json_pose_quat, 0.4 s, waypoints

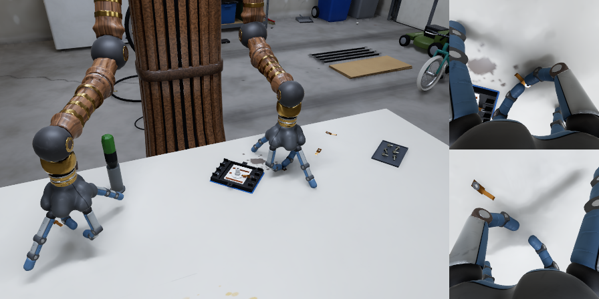R 602 -477 28, 0 0 -100, 80 60 0, 34, tips 0 -27 163, 146 0 158, 0 27 163, -146 0 157. L 506 188 2, 0 0 -100, -34 94 0, 8, tips 0 15 161, 135 0 166, 0 -13 161, -136 0 166. Base. Camera 1364 -362 745, -77 30 -56, 36 93 1
{"right": {"position": [0.602, -0.477, 0.028], "rotation": [0.001, -0.445, -0.895, 0.000], "gripper": 0.034, "thumb": [0.000, -0.027, 0.163], "index": [0.146, 0.000, 0.158], "middle": [0.000, 0.027, 0.163], "ring": [-0.146, 0.000, 0.157]}, "left": {"position": [0.506, 0.188, 0.002], "rotation": [0.000, -0.173, 0.985, 0.000], "gripper": 0.008, "thumb": [0.000, 0.015, 0.161], "index": [0.135, 0.000, 0.166], "middle": [0.000, -0.013, 0.161], "ring": [-0.136, 0.000, 0.166]}, "base": [0.000, 0.000, 0.000]}

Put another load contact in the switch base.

{"right": {"middle": [0.000, 0.026, 0.163], "ring": [-0.145, 0.000, 0.158]}, "left": {"position": [0.505, 0.188, 0.015], "rotation": [0.000, -0.174, 0.985, 0.000], "gripper": 0.005, "thumb": [0.000, 0.014, 0.161], "index": [0.125, 0.000, 0.172], "middle": [0.000, -0.012, 0.160], "ring": [-0.134, 0.000, 0.168]}}
